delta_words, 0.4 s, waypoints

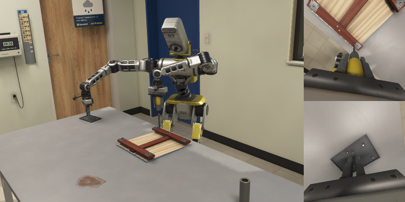R -506 728 2187, 0 100 0, -45 0 89, 10. L 12 589 1861, -1 100 -1, -93 0 38, 34. Base. Camera 1529, -1 29 96, 100 5 0

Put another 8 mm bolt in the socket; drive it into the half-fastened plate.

R right 0 L down 4 away 2 tipaway 0 close 34 B500500500
